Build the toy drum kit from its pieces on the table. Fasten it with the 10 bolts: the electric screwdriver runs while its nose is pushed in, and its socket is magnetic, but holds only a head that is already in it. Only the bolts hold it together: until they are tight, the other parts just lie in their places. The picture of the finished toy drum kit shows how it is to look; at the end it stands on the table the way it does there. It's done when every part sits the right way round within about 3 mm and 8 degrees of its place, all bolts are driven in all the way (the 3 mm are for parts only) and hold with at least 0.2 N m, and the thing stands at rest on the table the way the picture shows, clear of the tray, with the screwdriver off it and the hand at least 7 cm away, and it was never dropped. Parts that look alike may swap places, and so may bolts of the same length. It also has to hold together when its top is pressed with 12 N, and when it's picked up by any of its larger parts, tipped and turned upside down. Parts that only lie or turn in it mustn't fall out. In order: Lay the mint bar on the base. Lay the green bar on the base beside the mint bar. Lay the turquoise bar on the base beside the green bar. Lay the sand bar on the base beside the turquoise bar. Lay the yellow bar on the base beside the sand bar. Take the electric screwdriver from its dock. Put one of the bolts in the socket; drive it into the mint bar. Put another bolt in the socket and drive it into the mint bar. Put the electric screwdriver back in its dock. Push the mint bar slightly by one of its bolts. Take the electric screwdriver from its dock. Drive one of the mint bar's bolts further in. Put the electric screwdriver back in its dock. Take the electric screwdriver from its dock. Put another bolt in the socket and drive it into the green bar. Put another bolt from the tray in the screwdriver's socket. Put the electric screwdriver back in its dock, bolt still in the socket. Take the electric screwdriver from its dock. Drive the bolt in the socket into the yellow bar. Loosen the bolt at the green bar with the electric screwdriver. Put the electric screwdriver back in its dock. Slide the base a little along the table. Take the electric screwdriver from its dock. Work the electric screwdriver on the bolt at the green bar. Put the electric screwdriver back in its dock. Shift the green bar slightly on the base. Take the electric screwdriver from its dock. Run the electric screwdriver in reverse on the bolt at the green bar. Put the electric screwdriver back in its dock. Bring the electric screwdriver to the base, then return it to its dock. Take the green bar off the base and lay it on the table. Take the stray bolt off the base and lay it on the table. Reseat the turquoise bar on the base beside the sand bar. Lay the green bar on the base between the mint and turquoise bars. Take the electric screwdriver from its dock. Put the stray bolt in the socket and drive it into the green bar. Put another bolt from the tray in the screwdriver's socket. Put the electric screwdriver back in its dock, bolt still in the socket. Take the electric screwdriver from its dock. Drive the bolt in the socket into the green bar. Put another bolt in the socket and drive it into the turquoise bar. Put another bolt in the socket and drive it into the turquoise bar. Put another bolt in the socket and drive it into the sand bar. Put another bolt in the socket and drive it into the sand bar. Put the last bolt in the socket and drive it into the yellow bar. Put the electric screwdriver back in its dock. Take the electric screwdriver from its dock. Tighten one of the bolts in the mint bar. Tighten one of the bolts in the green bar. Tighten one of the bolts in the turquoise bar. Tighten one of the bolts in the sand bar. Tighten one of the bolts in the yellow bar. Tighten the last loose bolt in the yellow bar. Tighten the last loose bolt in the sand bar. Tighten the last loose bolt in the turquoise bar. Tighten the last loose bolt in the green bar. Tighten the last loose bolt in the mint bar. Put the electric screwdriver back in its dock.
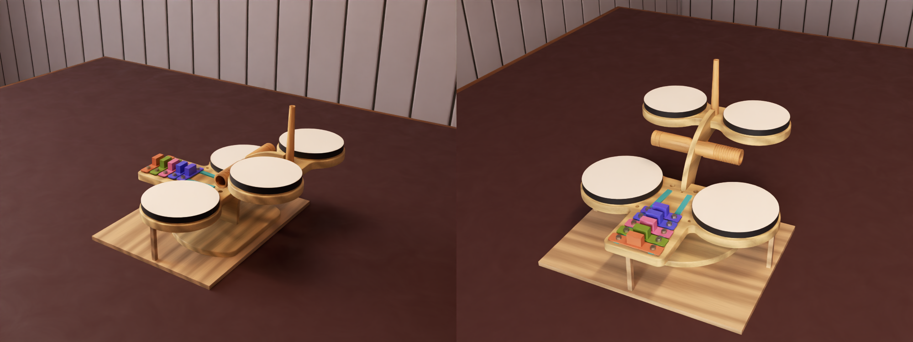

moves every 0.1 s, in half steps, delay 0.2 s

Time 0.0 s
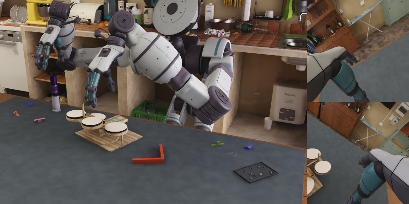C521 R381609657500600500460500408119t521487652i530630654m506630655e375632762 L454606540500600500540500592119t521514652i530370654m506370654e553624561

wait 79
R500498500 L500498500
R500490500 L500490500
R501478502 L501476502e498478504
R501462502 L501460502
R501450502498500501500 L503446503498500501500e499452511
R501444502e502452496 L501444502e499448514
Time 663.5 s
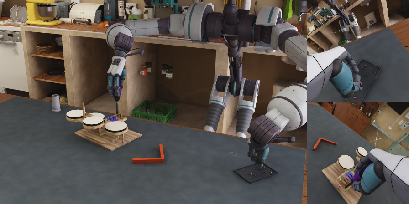C521 R455647662498600497474497403024t522536653i533580654m509581654e446594802 L602689558504600503496503400000t524455633i527428636m509446593e672602598

R497502499499464498500
R500502500500464500500
R500500500500464500500
R498500501501462497500
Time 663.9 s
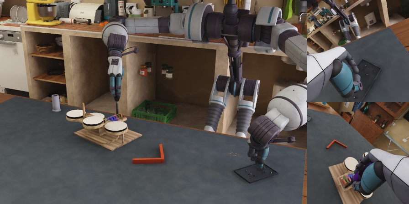C521 R455647662498600497497497400024t522536653i533580654m509581654e446592803 L602689558504600503496503400000t524455633i527428636m509446593e672602598

R498500501501462497500
R498502501500464500500
R500500500500464500500
R500500500500462500500
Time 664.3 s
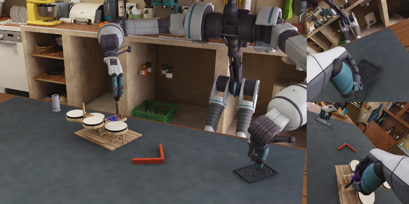C521 R455647662499600496527497404024t522536653i533580654m509581654e445595801 L602689558504600503496503400000t524455633i527428636m509446593e672602598

R498500501502462499500
R498500501502464499500
R500500500502464499500
R500502500500464500500
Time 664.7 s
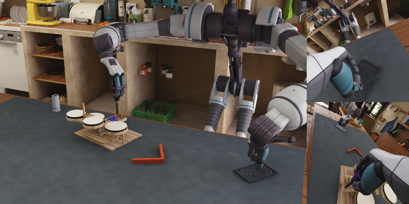C521 R454647662500600496549497413024t522536653i533580654m509581654e445603797 L602689558504600503496503400000t524455633i527428636m509446593e672602598

R498500501500464500500m500485493
R498500501502462499500
R499502498503464501500
R501500497503476501500i498490497
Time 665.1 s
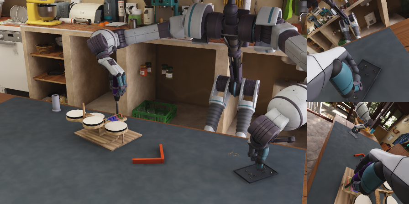C521 R454647663502600496571496429024t522536653i534580654m510581654e445612789 L602688558504600503496503400000t524455633i527428636m509446593e672602598

hold
Ri498489497
R501500502500500500500
hold
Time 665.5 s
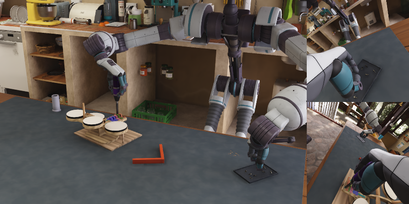C521 R454647662502600497578497437024t522536653i533580654m510581654e445615785 L602689558504600503496503400000t524455633i527428636m509446593e672602598

hold
Rt502525492i498490497e523578476
hold
R498504501
